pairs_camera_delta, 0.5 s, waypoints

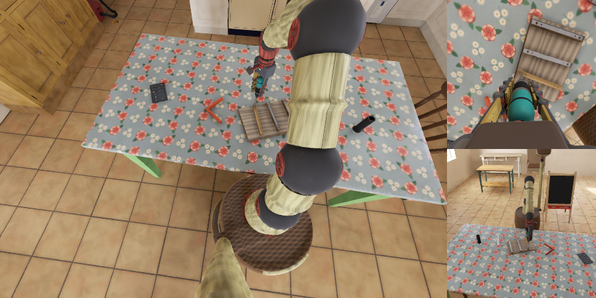R 181 -303 897, 1 39 92, 54 77 -33, 34. Base. Camera 1632, 0 -40 -92

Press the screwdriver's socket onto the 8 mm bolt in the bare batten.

position x=+0 y=+0 z=-1 grip=-34 | base forward=+0 left=+0 turn_left=+0.0
